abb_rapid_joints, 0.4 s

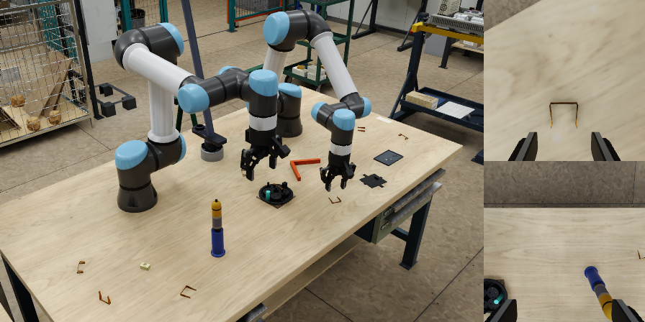R joints -1 4 89 93 90 -1, 584 -292 325, 0 1 -100, 0 -100 -1, 85. L joints 17 22 107 129 90 -10, 564 129 69, 0 0 -100, -45 -89 0, 52. Camera 1393 -1133 1067, -62 59 -52, 69 73 0
T_ROB_R: MoveAbsJ [-0.7,3.9,89.3,93.2,90.0,-0.8], vmax, fine, tool0;
T_ROB_R: g_MoveTo 85.2;
T_ROB_L: MoveAbsJ [16.7,22.5,106.5,129.0,90.1,-10.2], vmax, fine, tool0;
T_ROB_L: g_MoveTo 52.4;

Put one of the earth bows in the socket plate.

T_ROB_L: MoveAbsJ [16.6,23.2,107.2,130.3,90.1,-10.3], vmax, fine, tool0;
